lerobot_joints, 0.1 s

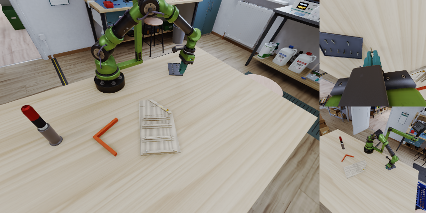R joints -43 41 33 91 -46 74 -12, 181 403 63, -3 -12 -99, 97 -25 0, 6. Camera 703 -203 584, -50 44 -74, 59 80 8
{"j1.pos": -43.0, "j2.pos": 41.2, "j3.pos": 33.3, "j4.pos": 91.2, "j5.pos": -45.5, "j6.pos": 73.7, "j7.pos": -11.7, "grip.pos": 7}

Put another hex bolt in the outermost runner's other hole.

{"j1.pos": -41.3, "j2.pos": 43.2, "j3.pos": 30.7, "j4.pos": 84.7, "j5.pos": -50.9, "j6.pos": 86.0, "j7.pos": -29.5, "grip.pos": 0}
